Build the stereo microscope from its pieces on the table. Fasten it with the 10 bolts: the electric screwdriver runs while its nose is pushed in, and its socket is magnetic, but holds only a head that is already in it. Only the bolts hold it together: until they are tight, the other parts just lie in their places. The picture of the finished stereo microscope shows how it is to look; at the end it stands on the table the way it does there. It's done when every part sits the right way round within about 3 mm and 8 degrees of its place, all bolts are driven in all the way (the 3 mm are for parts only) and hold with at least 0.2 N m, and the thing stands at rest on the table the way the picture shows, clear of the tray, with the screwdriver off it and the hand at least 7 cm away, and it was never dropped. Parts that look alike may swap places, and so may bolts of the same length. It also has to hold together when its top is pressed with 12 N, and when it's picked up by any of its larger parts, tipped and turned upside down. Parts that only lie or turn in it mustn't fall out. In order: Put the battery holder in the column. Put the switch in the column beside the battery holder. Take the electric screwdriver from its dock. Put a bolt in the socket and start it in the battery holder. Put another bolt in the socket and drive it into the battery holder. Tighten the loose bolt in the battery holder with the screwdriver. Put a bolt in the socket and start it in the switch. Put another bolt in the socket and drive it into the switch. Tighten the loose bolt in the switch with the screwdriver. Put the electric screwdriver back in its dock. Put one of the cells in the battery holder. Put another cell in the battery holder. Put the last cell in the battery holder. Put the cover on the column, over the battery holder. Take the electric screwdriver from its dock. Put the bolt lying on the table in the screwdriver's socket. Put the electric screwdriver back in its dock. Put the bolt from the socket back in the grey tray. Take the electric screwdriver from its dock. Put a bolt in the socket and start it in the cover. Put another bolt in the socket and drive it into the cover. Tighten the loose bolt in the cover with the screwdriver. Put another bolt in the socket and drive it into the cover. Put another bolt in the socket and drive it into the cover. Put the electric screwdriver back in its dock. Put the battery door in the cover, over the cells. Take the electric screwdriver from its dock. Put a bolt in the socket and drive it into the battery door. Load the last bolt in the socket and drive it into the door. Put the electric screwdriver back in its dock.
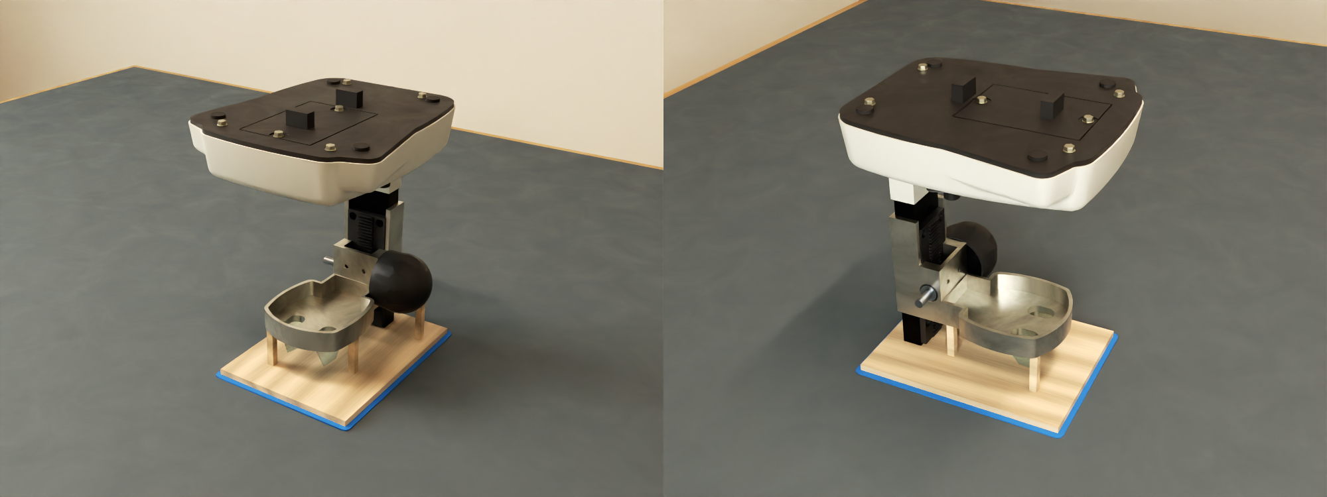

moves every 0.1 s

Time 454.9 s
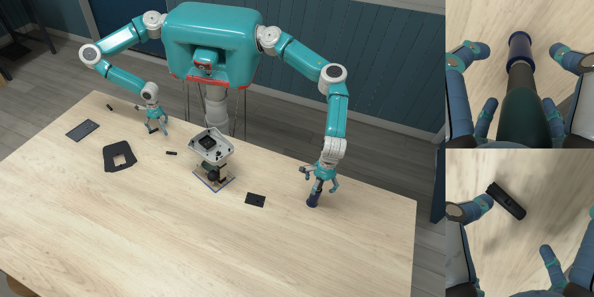C547 R413759534500600500581500559076t500455624i596500609m500545623r405500610e352671552 L589733419501600500421500561083t500548623i549500623m500452623r451500623e601661487

R508504504
R502505502
R500504501
R500502501
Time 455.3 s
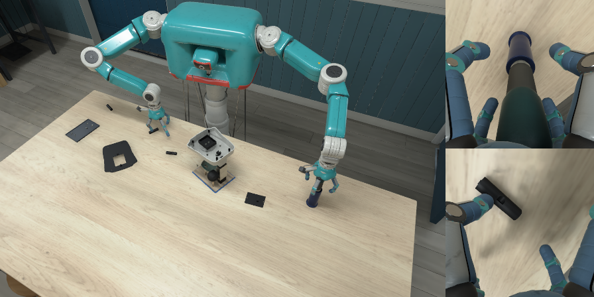C547 R414761534500600501581500559076t500455624i596500609m500545623r405500610e353673552 L589733419501600500421500561083t500548623i549500623m500452623r451500623e601661487

R499501503
R498501505t500500499
R497500506
R497500507
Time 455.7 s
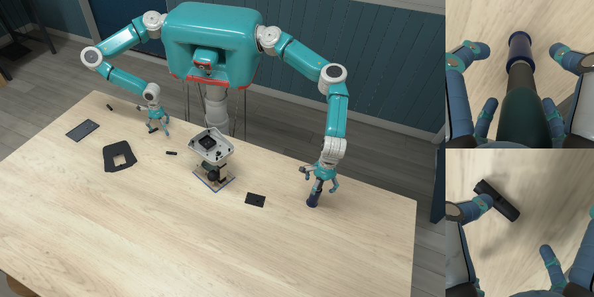C547 R413762536499600500581500559076t500455623i596500609m500545623r405500610e352674553 L589733419501600500421500561083t500548623i549500623m500452623r451500623e601661487

R497500507
R496500507
R496501507
R497501505
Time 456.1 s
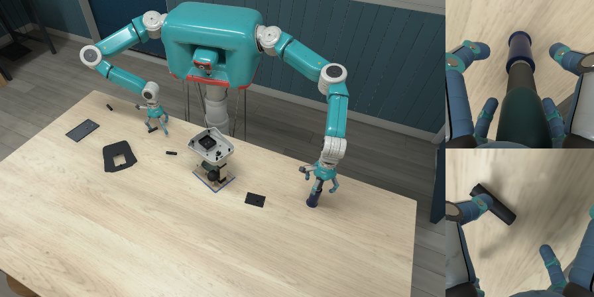C547 R411762538499600500581501559077t500455622i596500609m500545623r405500610e351673555 L589733419501600500421500561083t500548623i549500623m500452623r451500623e601661487

R498501504t500501501
hold
Rt500501501
R501500501
